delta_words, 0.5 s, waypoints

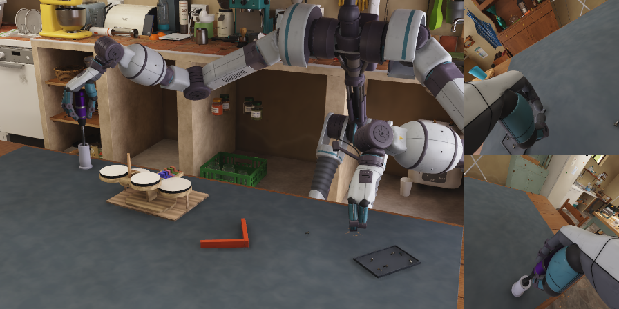R -539 581 1867, 1 100 -7, -94 -1 -34, 25, tips 24 35 153, 34 80 154, 9 81 154. L 332 715 1285, -3 100 -1, 24 2 97, 0, tips 24 -44 134, 27 -72 136, 9 -54 93. Base. Camera 1547, 0 37 93, 100 0 0

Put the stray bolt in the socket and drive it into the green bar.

R right 69 up 47 near 50 tipaway 1 ccw 12 close 15t501524493i498489496m499487495 L left 65 down 12 away 76 ccw 23t500500500m500500500 B500500500
